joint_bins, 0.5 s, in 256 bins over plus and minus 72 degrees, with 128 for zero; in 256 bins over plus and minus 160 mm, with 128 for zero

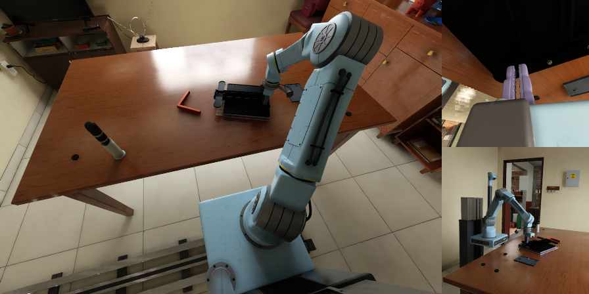R joints 38 41 26 96 -37 58 -76, 560 -195 66, -2 2 -100, 83 -55 -3, 6. Torso joints 414. Base. Camera 8 168 628, 52 -13 -84, -24 -97 0

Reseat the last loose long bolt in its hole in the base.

132 129 134 128 121 130 99 1 128 128 128 128
